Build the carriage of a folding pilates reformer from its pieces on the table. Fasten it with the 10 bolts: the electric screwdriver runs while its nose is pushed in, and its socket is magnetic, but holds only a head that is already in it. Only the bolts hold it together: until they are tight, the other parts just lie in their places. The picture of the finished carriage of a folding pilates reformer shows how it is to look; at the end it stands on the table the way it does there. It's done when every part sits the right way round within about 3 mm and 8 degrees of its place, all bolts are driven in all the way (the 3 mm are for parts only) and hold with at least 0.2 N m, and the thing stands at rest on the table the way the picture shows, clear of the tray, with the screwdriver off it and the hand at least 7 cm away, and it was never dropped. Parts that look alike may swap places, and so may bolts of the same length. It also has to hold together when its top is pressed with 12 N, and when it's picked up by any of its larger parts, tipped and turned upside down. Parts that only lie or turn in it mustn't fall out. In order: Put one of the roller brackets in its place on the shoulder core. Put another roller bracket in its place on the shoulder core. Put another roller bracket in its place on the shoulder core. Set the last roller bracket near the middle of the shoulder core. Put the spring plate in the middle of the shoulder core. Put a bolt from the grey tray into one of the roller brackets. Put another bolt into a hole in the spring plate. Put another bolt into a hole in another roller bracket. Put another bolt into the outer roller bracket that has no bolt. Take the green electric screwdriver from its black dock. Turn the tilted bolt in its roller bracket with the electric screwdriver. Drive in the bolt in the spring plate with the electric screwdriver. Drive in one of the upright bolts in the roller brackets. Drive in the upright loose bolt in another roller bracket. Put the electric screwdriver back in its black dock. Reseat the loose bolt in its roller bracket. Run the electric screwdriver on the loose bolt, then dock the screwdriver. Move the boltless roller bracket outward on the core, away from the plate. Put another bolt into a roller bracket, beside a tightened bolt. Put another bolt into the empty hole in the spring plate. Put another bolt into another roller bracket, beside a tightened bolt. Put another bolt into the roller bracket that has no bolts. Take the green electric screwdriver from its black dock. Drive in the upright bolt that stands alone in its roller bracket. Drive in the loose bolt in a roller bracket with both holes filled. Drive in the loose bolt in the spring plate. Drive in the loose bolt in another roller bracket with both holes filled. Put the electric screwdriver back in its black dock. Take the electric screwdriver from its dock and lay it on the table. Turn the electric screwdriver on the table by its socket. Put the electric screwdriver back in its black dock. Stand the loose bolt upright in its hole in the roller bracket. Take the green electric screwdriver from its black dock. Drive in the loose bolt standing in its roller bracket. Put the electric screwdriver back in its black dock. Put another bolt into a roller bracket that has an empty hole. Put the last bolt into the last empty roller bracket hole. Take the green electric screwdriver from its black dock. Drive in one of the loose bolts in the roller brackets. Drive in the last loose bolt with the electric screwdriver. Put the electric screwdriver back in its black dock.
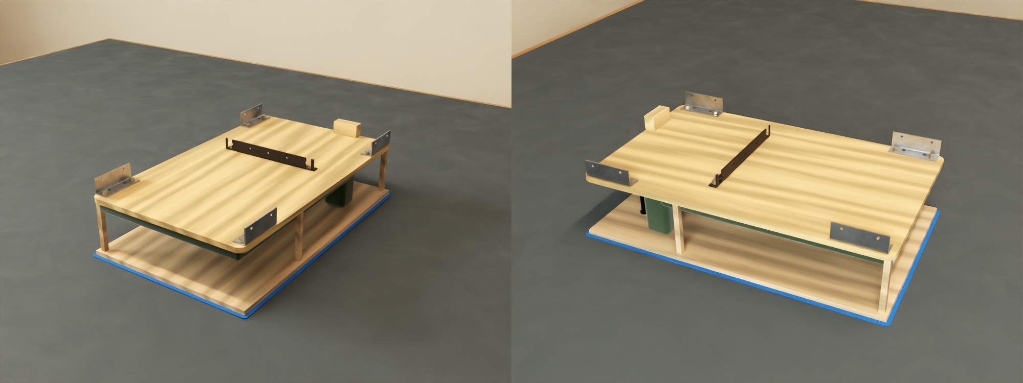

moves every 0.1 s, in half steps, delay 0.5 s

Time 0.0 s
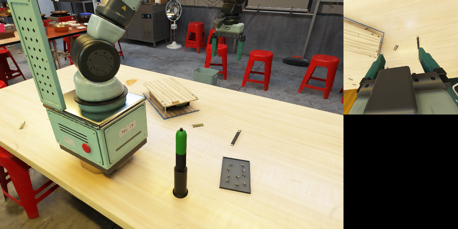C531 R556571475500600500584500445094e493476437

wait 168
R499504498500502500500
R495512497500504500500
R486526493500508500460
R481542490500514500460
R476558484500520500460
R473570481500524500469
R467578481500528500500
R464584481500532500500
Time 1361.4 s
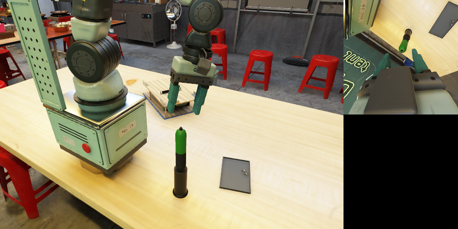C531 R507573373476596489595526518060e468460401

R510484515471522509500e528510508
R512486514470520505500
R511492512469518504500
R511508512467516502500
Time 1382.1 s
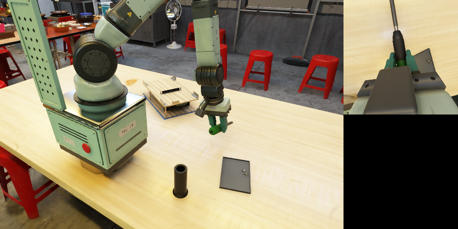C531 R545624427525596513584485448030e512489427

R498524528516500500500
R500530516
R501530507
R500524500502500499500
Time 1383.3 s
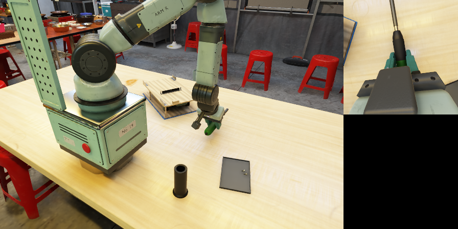C531 R545634447528585544584500446030e523503425

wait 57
R500502500
R500508500
R500514500
R500522500
R500522500
R500518500
R500510500
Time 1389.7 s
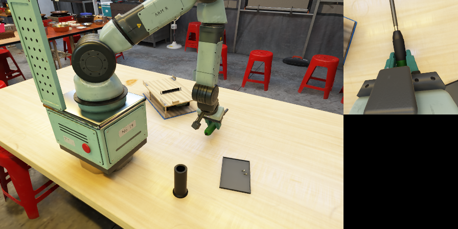C531 R545635447528585544584500446030e523504426

hold
hold
hold
hold
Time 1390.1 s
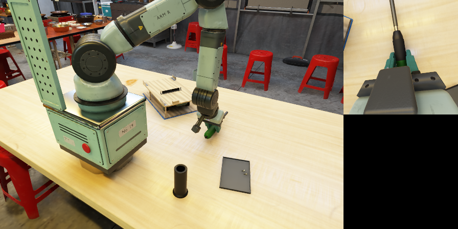C531 R545639447528585544584500446030e525508427

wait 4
R500500500
hold
R502502499
hold
R499500498
R497500500
hold
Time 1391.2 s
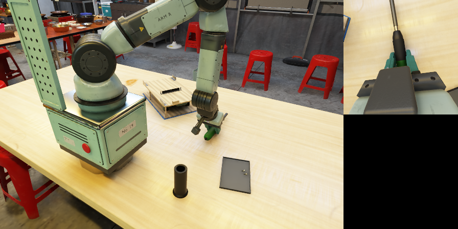C531 R545640447528585544584500446030e525509427

R500500500
R500500500
R500502500
hold
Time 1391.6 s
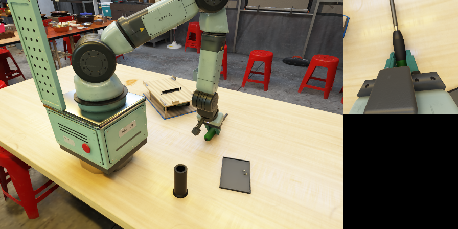C531 R545641447528585544584500446030e526509427

R502500499
R500498500
hold
hold
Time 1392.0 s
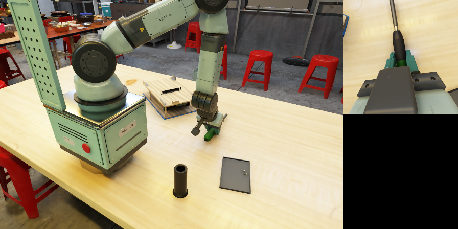C531 R545641447528585544584500446030e526510427

hold
hold
hold
hold
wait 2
